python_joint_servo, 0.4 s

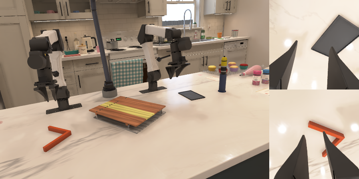R joints -14 -16 115 71 90 -2, 252 -350 131, 17 -4 -99, 22 98 0, 30. L joints -12 -17 116 71 90 1, 250 341 129, 17 4 -98, -23 97 0, 55. Camera 1169 -317 412, -88 38 -30, 41 91 -7
right.servo_j([-0.250, -0.275, 2.007, 1.236, 1.568, -0.027])
right.gripper.move(0.030)
left.servo_j([-0.213, -0.293, 2.025, 1.236, 1.574, 0.019])
left.gripper.move(0.055)

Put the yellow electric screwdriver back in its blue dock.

finish()
